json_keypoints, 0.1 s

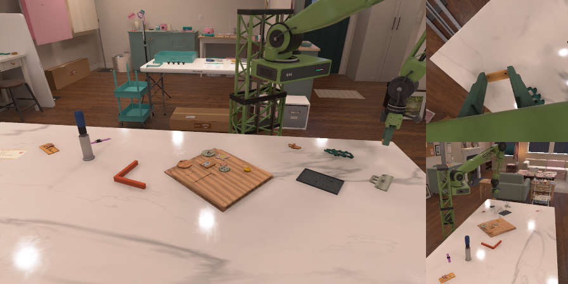R 581 141 61, 0 0 -100, 55 -84 0, 42. Base. Camera 1111 -1019 593, -77 45 -45, 51 86 0
{"arm": {"points": [580.7, 141.3, 181.0, 563.9, 167.2, 61.0, 597.8, 115.6, 61.0]}, "base": [0.0, 0.0, 0.000]}

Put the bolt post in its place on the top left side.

{"arm": {"points": [580.6, 140.1, 201.0, 565.7, 162.4, 81.0, 595.1, 117.7, 81.0]}, "base": [0.1, 0.2, 0.000]}
